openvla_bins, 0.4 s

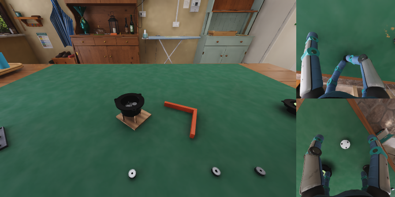R 633 69 221, 0 82 57, -100 5 -6, 126, tips 0 -73 123, 72 0 123, 0 72 123, -72 0 123. L -659 153 245, 0 82 58, 57 -48 67, 5, tips 0 11 122, 84 0 118, 0 -8 121, -86 0 117. Base. Head -3 35. Camera 295, 0 -82 -57

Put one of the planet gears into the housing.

128 128 128 128 128 128 255 128 128 128 128 128 128 128 128 128 128 128 128 128 128 127 128 128 128 1 128 128 128 128 128 128 128 128 128 129 128 129 128 128 128 128 128
